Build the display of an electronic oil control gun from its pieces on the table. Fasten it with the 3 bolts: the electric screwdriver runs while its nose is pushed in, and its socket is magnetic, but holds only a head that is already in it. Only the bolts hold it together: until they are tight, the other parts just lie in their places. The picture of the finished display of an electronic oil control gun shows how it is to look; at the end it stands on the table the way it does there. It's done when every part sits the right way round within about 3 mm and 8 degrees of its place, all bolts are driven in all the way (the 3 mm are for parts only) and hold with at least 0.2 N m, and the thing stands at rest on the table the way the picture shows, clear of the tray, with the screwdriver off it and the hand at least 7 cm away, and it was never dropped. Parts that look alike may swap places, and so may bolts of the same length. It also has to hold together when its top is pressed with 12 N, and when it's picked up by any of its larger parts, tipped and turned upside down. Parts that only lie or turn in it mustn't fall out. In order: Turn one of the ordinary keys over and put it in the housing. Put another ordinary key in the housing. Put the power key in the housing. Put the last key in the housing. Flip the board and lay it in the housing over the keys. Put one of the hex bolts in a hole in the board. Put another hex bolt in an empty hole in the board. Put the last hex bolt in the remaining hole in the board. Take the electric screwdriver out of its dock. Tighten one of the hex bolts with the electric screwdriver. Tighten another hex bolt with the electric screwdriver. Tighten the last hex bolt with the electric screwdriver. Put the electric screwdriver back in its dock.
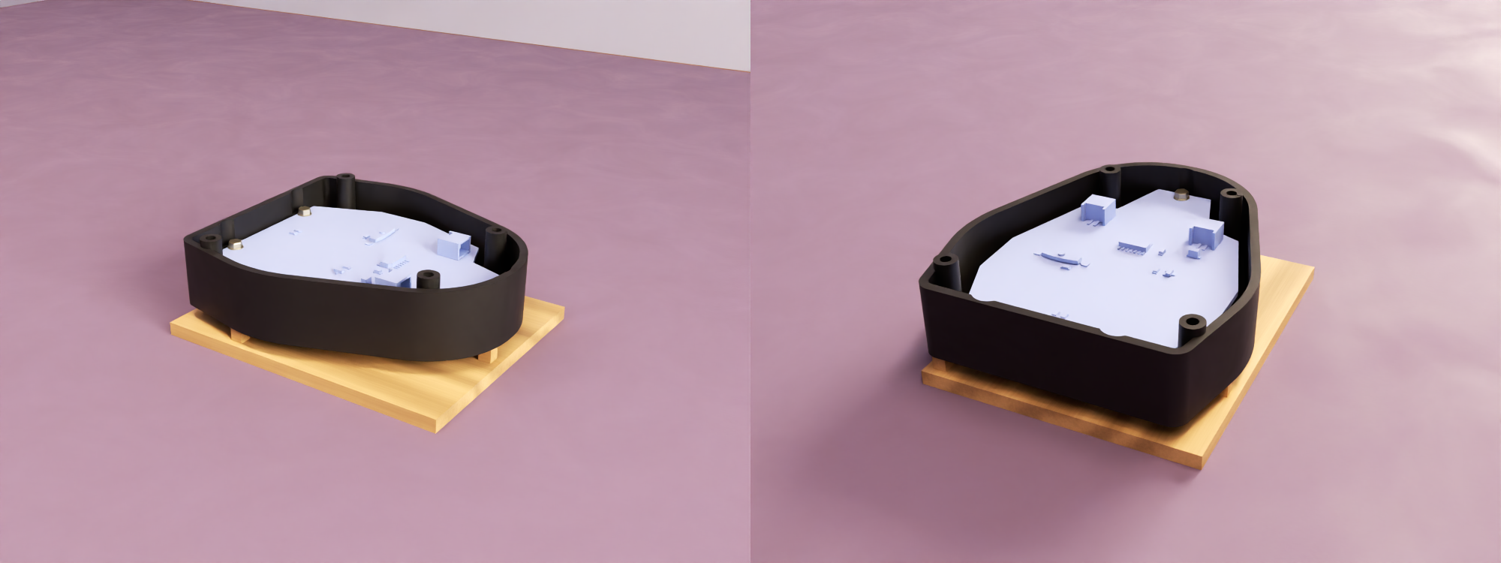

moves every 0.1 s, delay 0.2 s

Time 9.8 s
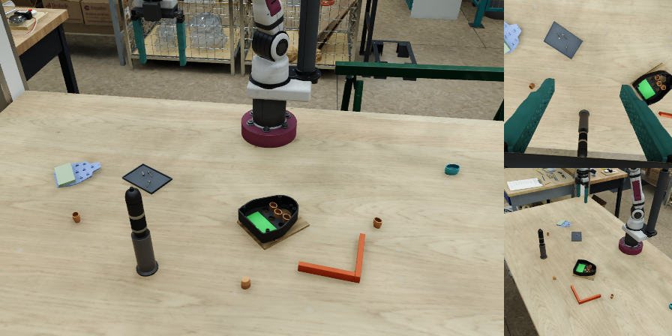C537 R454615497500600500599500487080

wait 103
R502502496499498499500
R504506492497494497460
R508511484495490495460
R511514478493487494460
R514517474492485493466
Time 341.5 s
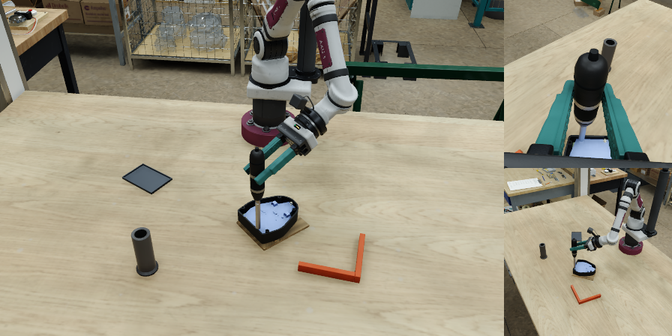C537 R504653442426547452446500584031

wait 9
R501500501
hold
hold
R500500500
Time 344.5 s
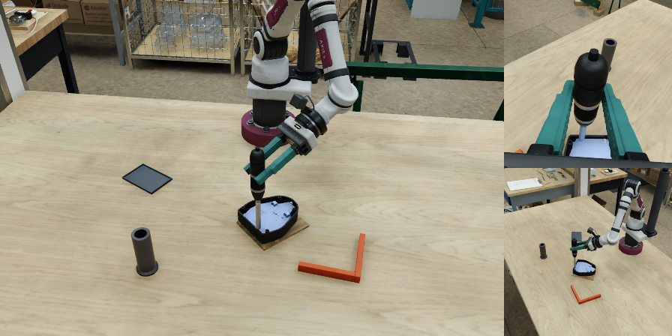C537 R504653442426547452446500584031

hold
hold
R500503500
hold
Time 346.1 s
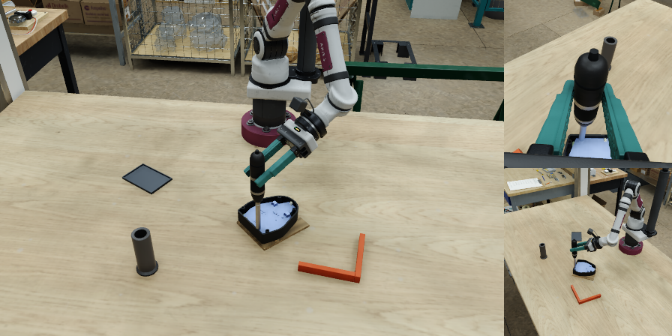C537 R504654442426547452446500584031

hold
R499503500
hold
R500503500
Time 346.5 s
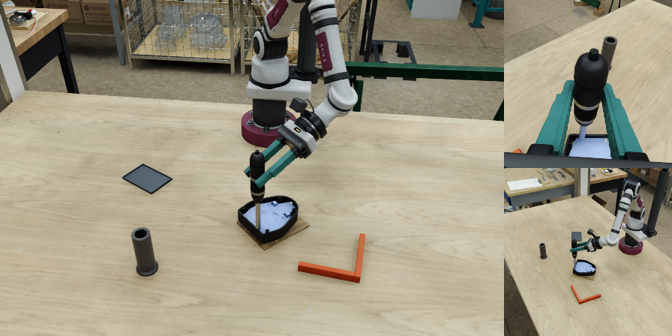C537 R504655442426547452446500584031

hold
R500503500
hold
hold
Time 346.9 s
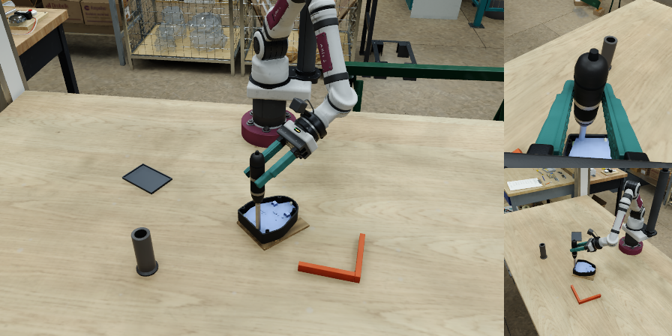C537 R504655442426547452446500584031

R500503500
hold
R500503500
hold
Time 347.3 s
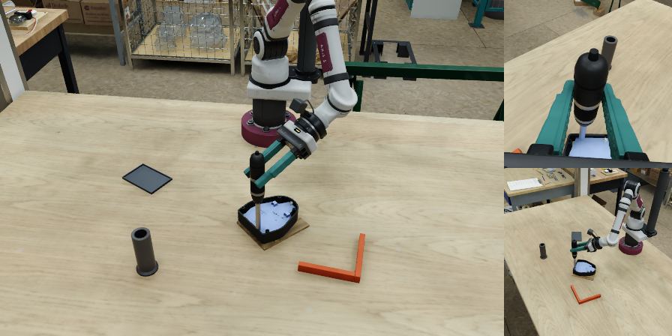C537 R504655442426547452446500584031

R499504500
hold
hold
R500503500
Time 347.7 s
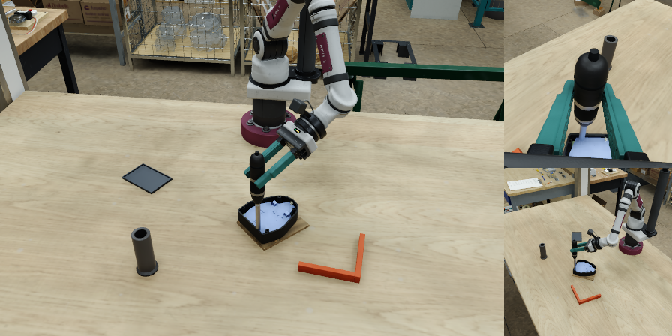C537 R504655442426547452446500584031

hold
hold
hold
R500504500
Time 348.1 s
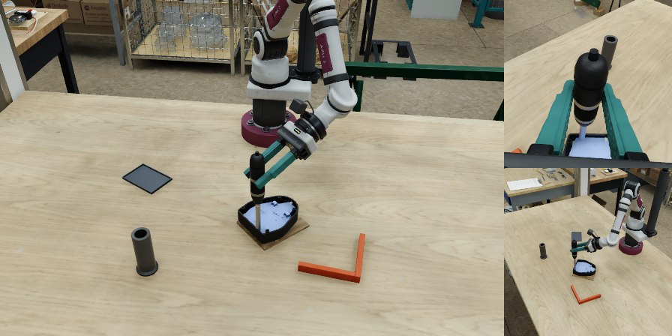C537 R504655442426547452446500584031

hold
hold
R499503500
hold
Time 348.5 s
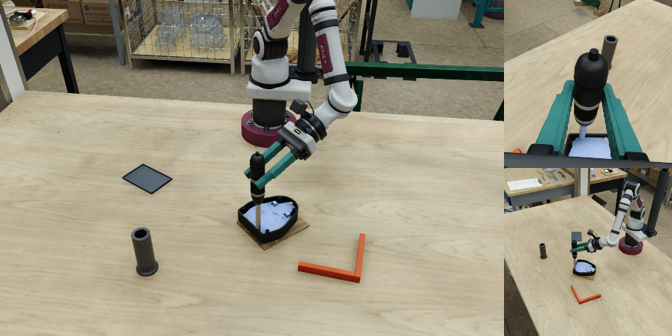C537 R504656442426547452446500584031

hold
R500503500
hold
R500504500
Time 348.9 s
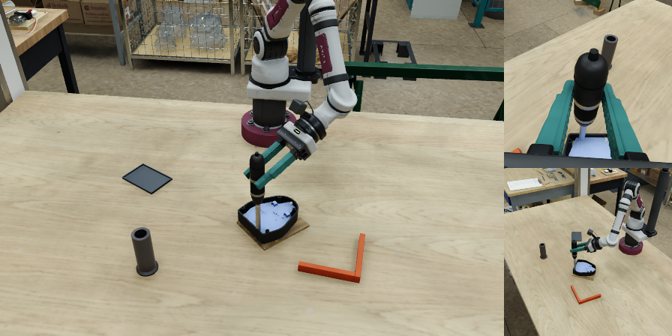C537 R504656442426547452446500584031

hold
hold
hold
hold
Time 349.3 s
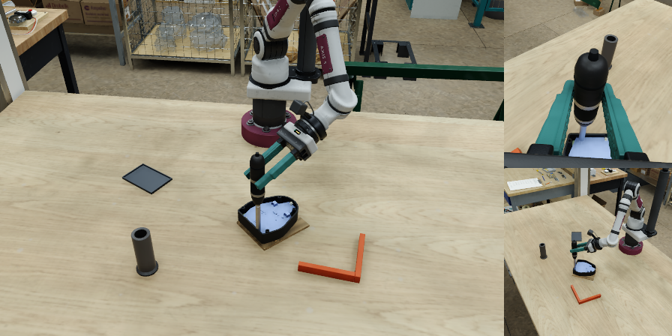C537 R504656442426547452446500584031

hold
hold
hold
hold
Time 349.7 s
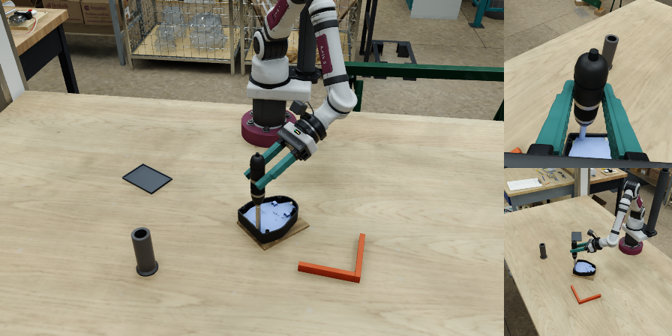C537 R504656442426547451445500583031

hold
hold
R499504500
hold
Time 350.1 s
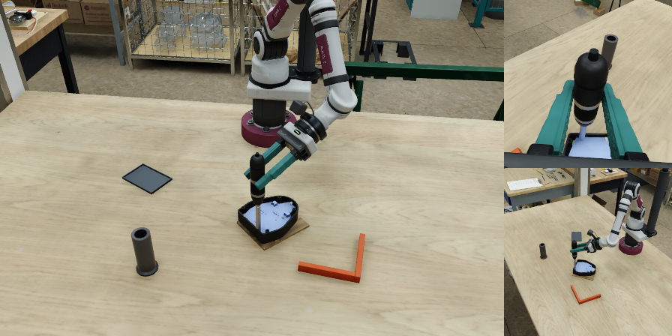C537 R504656442426547452446500584031

hold
hold
hold
hold
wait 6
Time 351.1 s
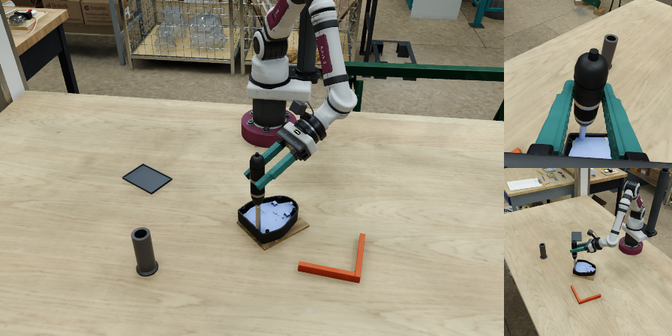C537 R504656442426547452446500584031

R501503502500501501500
R505501505498501504500
R510500508495500507500
R515500511493500511500
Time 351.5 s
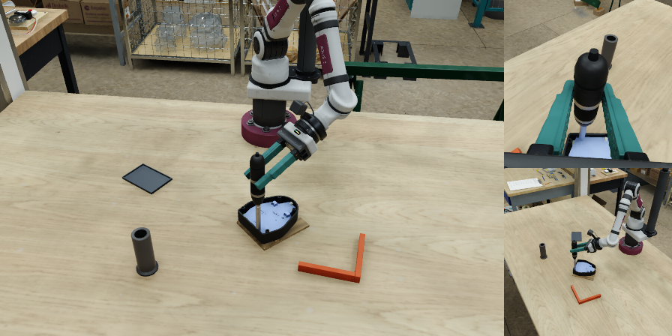C537 R504656442425546452446500584031

R519502513492500513500
R520503514492500513500
R519504514492500511500
R517505512494501509500
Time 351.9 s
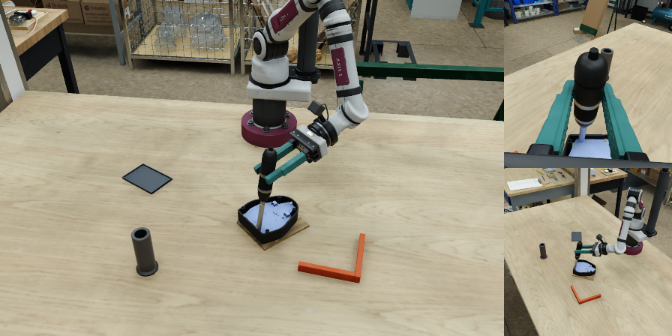C537 R510655446419527447446502584031

R512504509496501505500
R506501505499500501500
R503497502
R502494501502500499500
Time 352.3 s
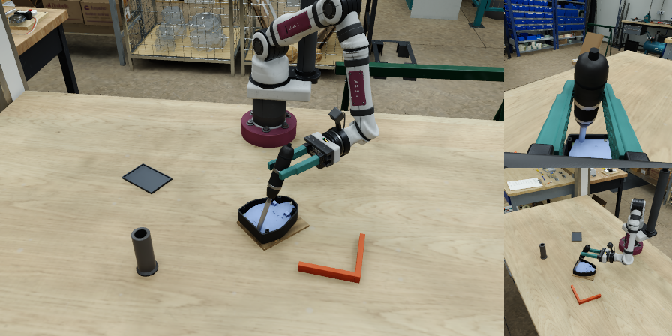C537 R516656451416507446446503584031

R502492502501500500500
R502493503501500498500
R503493506503500495500
R505492510505500492500
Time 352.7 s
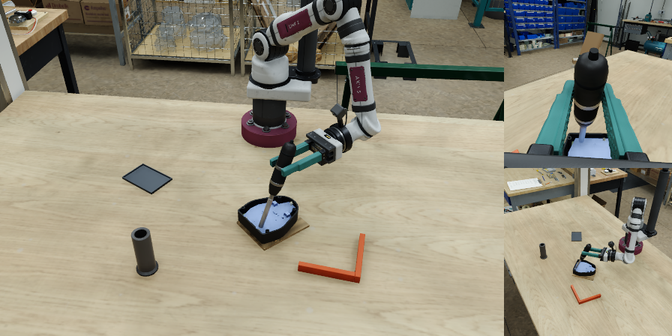C537 R517654452416509446446502584031

R507491513507500490500
R507491515509501488500
R507492515509501487500
R507493514509501487500
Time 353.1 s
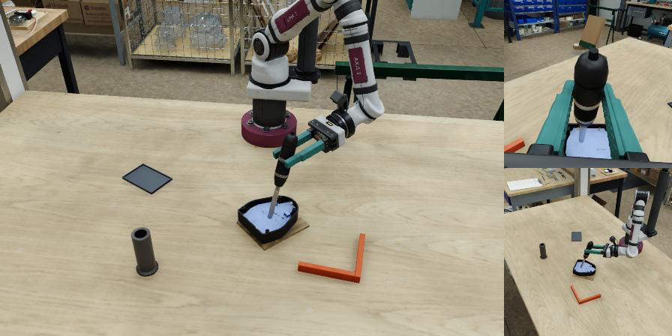C537 R519651456418522446445502584031

R506494512507500490500
R504496508505500493500
R502498505503500496500
hold
